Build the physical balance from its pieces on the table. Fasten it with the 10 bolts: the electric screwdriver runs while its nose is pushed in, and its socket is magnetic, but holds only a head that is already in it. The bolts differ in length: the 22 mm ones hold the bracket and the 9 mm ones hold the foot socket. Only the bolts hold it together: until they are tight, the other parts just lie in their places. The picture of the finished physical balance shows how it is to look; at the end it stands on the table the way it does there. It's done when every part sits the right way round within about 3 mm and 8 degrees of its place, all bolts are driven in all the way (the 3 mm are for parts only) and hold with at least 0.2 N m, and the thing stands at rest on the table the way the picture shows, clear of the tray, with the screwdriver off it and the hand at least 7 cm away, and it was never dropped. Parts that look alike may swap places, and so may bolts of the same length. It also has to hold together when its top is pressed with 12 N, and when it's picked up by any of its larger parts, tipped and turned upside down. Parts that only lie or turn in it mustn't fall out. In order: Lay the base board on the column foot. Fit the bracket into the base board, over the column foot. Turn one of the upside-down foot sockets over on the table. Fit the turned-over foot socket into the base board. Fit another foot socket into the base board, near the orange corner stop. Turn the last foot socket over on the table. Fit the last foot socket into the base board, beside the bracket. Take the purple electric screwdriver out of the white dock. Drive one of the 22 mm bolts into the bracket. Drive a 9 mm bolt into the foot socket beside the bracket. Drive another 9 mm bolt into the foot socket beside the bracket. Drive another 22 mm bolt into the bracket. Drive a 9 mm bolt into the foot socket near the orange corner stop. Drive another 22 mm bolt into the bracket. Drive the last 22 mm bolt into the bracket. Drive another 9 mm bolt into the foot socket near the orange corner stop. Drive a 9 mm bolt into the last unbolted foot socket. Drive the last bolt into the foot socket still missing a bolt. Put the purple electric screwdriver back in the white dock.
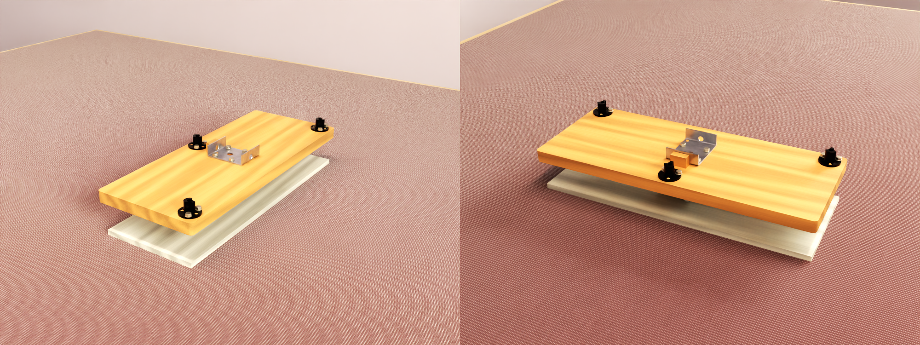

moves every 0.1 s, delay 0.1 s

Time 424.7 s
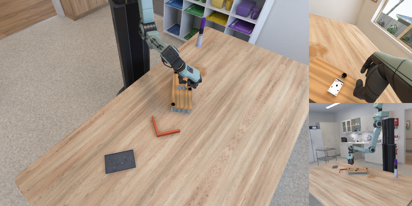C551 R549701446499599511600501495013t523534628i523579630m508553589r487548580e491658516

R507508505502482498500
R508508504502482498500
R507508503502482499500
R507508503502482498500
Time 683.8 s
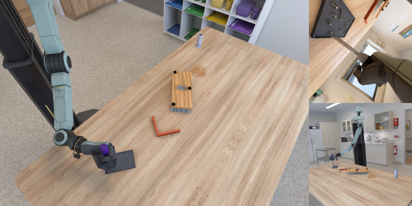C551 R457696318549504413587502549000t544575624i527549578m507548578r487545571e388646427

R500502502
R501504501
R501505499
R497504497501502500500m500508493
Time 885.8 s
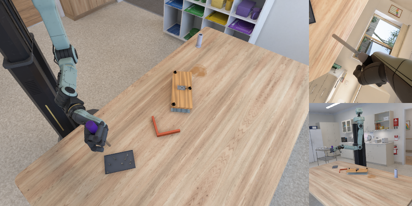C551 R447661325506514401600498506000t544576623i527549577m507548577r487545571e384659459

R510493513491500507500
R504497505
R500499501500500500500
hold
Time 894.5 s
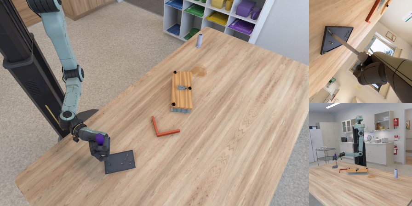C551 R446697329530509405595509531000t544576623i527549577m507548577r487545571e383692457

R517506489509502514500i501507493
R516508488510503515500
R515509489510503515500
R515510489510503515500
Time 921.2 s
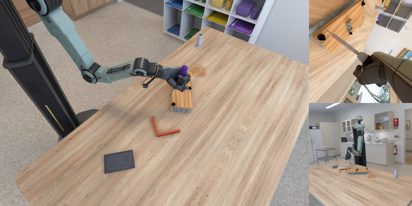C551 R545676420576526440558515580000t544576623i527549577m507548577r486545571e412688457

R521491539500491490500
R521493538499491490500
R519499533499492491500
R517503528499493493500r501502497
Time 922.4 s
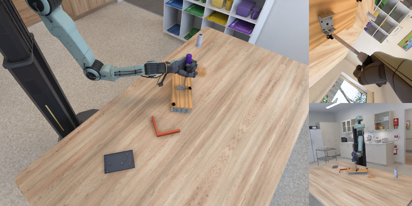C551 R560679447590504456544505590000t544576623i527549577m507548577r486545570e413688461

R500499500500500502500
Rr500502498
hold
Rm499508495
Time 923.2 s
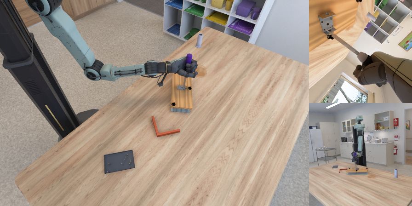C551 R560679447590505456544506590000t544576623i527549577m507548577r487545571e413687461

hold
hold
Rr500501497
Rm500508495
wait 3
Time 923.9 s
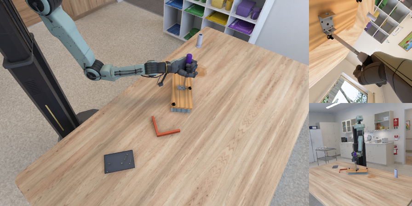C551 R560679447590505456544506590000t544576623i527549577m507548577r487545571e413687461

Rm500508496
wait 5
Ri500507492
hold
hold
hold
hold
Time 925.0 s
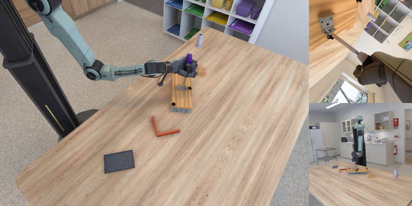C551 R560679447590505456544506590000t544576623i527549577m507548577r487545571e413687461

hold
hold
Ri501507493m501508495
hold
hold
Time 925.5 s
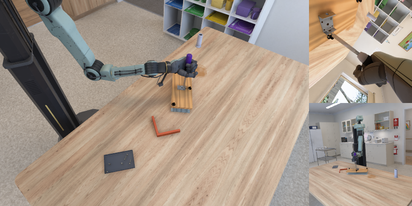C551 R560679447590505456544506590000t544576623i527549577m508548577r487545570e413687461

Rr500502498
hold
Rm499508496
hold
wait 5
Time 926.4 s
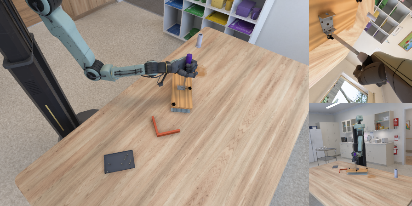C551 R560679447590505456544506590000t544576623i527549577m507548577r487545571e413687461

hold
hold
Rm500508495
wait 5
R500500499r500501497
R502501498
R502501498
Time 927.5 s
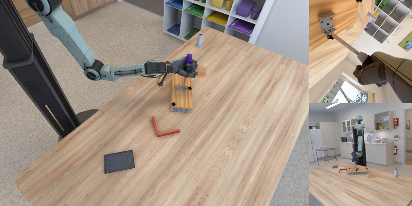C551 R561679447590505456544506590000t544576623i527549577m507548577r487545571e414687461

R501500499
hold
hold
hold
hold
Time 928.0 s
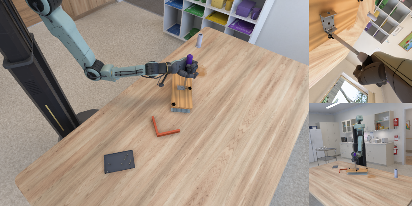C551 R561680446590505456544506590000t544576623i527549577m507548577r487545571e414687461

R500501500
R500504500e500505500
R500506500
R500504500
hold
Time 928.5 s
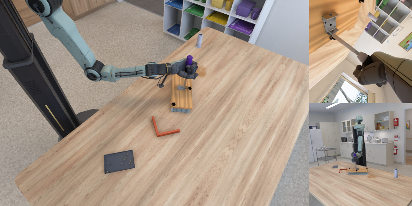C551 R561682446590505456544506590000t544576623i527549577m507548577r487545571e414689461

R499500500
hold
hold
hold
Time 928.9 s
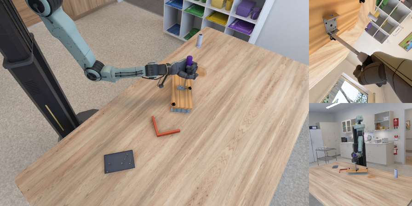C551 R561682446590505456544506590000t544576623i527549577m507548577r487545571e414689461

R500500500i500508493
R499504500m500508496
R498507501
R498507501500500500500
R499504501
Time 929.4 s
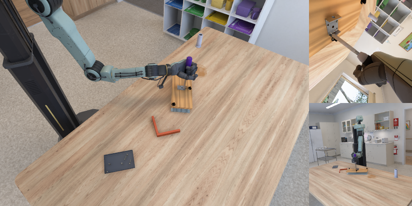C551 R561684446590505456544506590000t544576623i527549578m507548577r487545571e413689461

R500501500
Ri501507493
hold
hold
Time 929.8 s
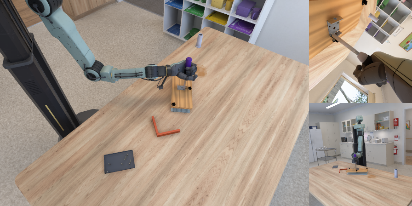C551 R561684446590505456544505590000t544576623i527549578m507548577r487545571e413689461

Rr499502498
R501500500
R503500500
hold
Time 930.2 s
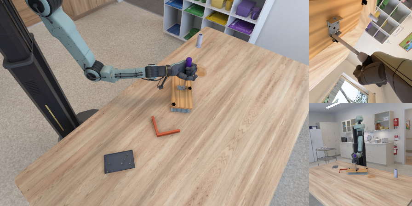C551 R561684446590505456544505590000t544576623i527549578m507548577r486545571e414689461

R498500501
Rr500502497
R499500498
R502500498m500508495
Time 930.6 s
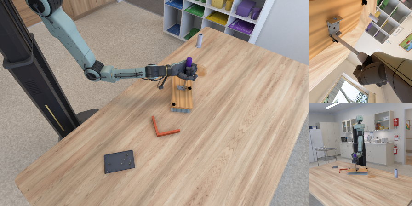C551 R561685446590505456544506590000t544576623i527549578m507548577r486545571e413689461

R502500502i501507493r501501497
R500500503
R498500500
R498500498
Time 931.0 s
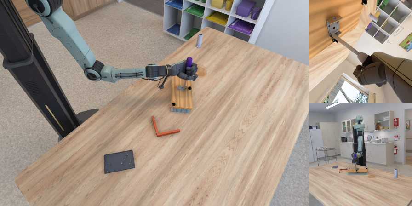C551 R561685447590505456544506590000t544576623i527549577m507548577r487545571e413689461

hold
hold
hold
hold
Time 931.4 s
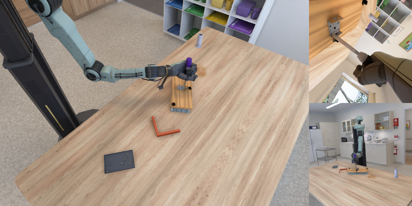C551 R561685446590505456544505590000t544576623i527549577m507548577r487545571e413689461

Rr499502498
R500501500
R500502500500500499500
R500503500499500499500
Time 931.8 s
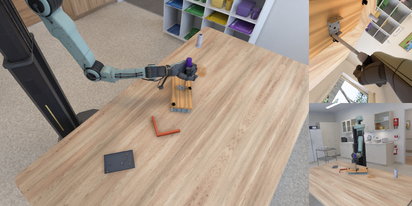C551 R561685446590505456544505590000t544576623i527549577m507548577r486545571e413689461

R500503500
R501504500499500499500
hold
R500503500
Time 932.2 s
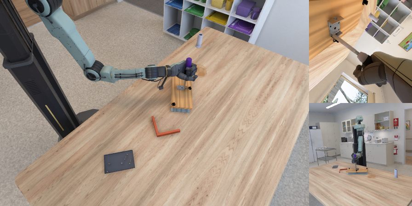C551 R561685446590505456544505590000t544576623i527549577m507548577r486545571e413689461

hold
R501503501
Rr501501497
hold
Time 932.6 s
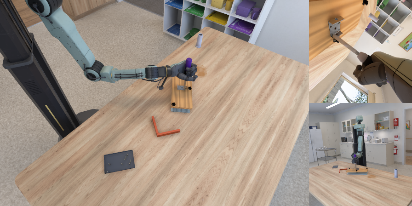C551 R561685446590505456544505590000t544576623i527549577m507548577r486545571e413689461

R500503500
hold
hold
hold
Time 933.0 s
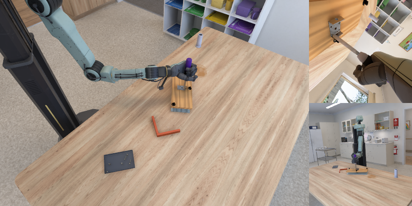C551 R561685446590505456544505590000t544576623i527549577m507548577r487545571e413689461

R501503500
Rr499501497
R500503500
hold
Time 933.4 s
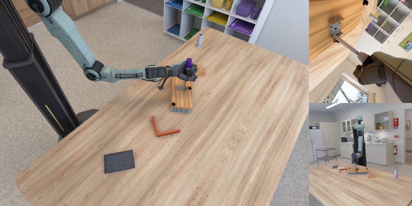C551 R561686446590505456544505590000t544576623i527549577m507548577r487545571e413689461

R500503501
hold
hold
R500503500
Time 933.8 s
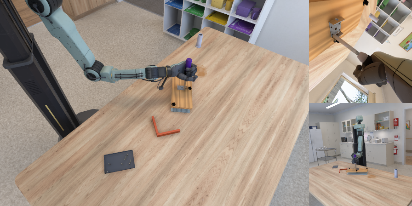C551 R561686446590505456544505590000t544576623i527549577m507548577r486545571e413689461

hold
Rr501502497
hold
R500503501
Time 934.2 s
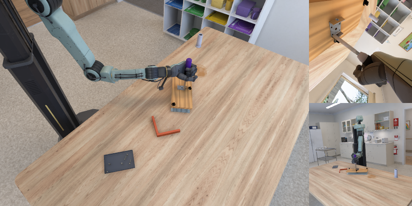C551 R561686446590505456544505590000t544576623i527549577m507548577r487545571e413689461

hold
hold
hold
hold
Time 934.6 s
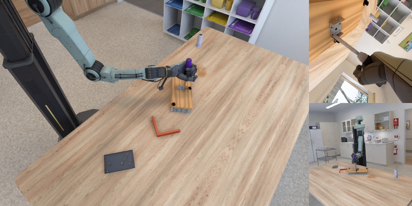C551 R561686446590505456544505590000t544576623i527549577m507548577r487545571e413689461

hold
R500503500r499502497
hold
R501504500
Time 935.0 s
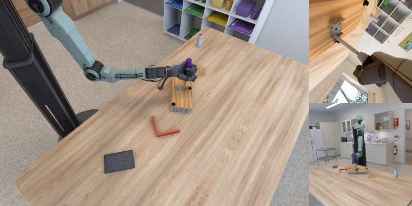C551 R561686446590505456544505590000t544576623i527549577m507548577r487545571e413689461

hold
hold
R500503501m499508495
hold
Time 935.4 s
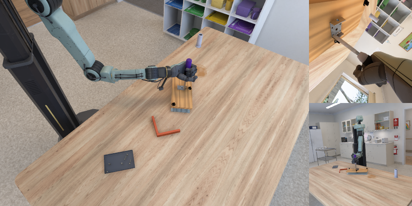C551 R561686446590505456544505590000t544576623i527549577m507548577r486545571e413689461

hold
hold
hold
Rm500508496
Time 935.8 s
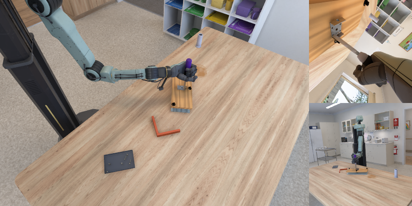C551 R561686446590505456544505590000t544576623i527549577m506548577r486545571e413689461

Rr501501498
R500503500
hold
Ri500507492
